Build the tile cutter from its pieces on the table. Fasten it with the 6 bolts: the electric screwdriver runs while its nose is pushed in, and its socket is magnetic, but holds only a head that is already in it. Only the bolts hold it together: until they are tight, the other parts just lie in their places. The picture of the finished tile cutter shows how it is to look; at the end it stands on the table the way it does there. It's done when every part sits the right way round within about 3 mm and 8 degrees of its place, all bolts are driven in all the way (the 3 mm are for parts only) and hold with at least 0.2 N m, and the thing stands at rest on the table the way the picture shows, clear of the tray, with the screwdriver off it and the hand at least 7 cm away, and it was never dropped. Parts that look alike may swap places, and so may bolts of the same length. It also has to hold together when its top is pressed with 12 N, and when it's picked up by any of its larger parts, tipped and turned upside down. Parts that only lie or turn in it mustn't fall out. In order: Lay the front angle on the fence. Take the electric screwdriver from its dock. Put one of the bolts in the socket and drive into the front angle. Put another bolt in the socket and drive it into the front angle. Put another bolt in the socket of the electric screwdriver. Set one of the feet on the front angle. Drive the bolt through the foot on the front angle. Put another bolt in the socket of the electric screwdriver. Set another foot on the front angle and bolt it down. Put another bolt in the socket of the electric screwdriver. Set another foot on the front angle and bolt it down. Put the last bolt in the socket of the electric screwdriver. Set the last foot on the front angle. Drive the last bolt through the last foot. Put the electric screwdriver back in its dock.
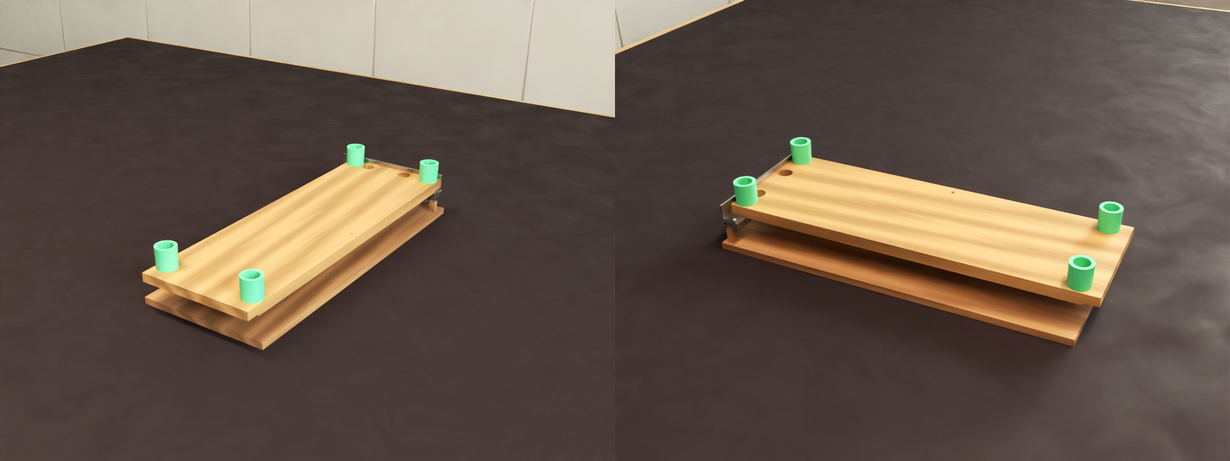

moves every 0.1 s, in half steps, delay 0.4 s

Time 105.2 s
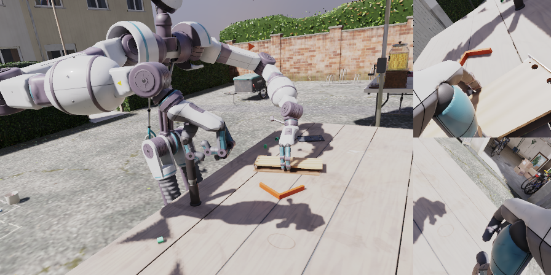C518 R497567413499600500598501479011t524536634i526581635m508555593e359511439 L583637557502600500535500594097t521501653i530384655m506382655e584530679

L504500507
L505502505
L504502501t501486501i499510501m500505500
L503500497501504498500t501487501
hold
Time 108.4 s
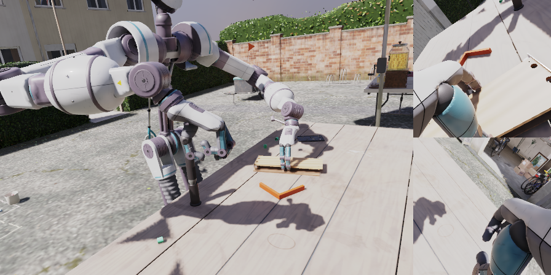C518 R497567413499600500598501479011t524536634i526580635m508555593e359511439 L583637557502600499536500593094t521498654i530384655m506382655e573547684

hold
hold
hold
hold
Lt500487501
hold
hold
hold
hold
Lt499488500
hold
hold
hold
hold
hold
hold
Li499510501
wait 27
Li500510501
hold
hold
hold
hold
hold
hold
hold
hold
hold
hold
Lt499488501
hold
hold
hold
hold
hold
hold
hold
hold
hold
L502502501t499493500i500506500m500503500
Lt500499500i500501500m500501500
Lt500501500i500499500m500499500
hold
Lt500501500i500499500m500499500
Lt500501500m500499500
Lt500503500i500497500m500496500
hold
Lm500498500
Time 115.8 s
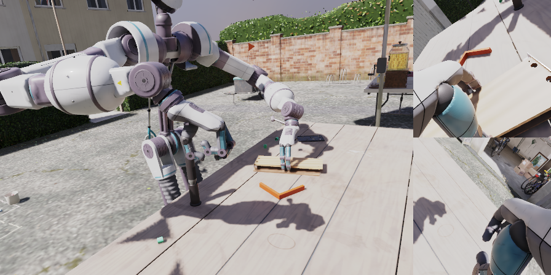C518 R497567413499600500598501479011t524536634i526580635m508555593e359511439 L583637557502600499536500593098t521499653i530381655m506380655e573547684

Lt500503500m500501500
Lt500505500i500498500m500499500
Lt500507500i499496500m500497500
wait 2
L500496500t500501500i500499500m500498500
L499488502m500499500
L499478502t500502500i500499500m500499500
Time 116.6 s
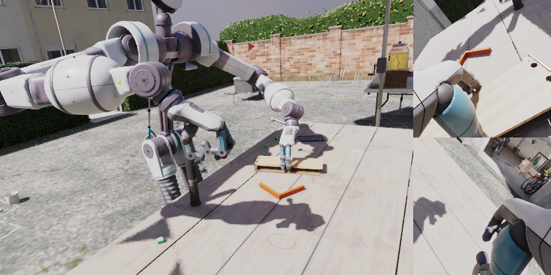C518 R497567413499600500598501479011t524536634i526580635m508555593e359511439 L583637557502600500536500593111t521508653i530376655m506376655e573547684

L498468499i500499500m500499500
L499462498t501501500
L500462500m500499500
L500468500
Lt500501500
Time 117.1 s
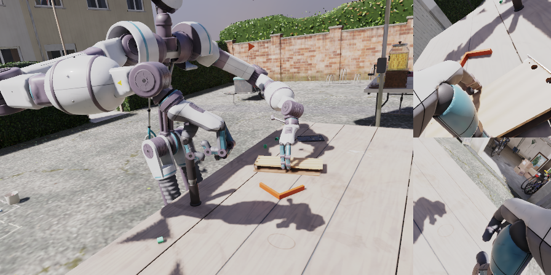C518 R497567413499600500598501479011t524536634i526580635m508555593e359511439 L583635558502600500536500593117t521511653i530373654m506373655e573546685

hold
hold
hold
hold
hold
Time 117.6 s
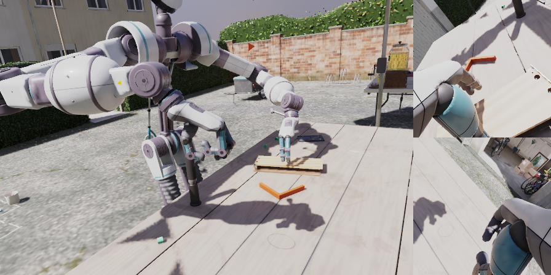C518 R497567413499600500598501479011t524536634i526580635m508555593e359511439 L583627557502600500536500593119t522512653i530372654m506372655e574543686

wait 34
Lm500501500
Li498499500m500518499
Lt500501500i495499499m500553482
Li493499499m502568453
Lt500502500i494498499m503551444
Lm502522457
Lm501505481
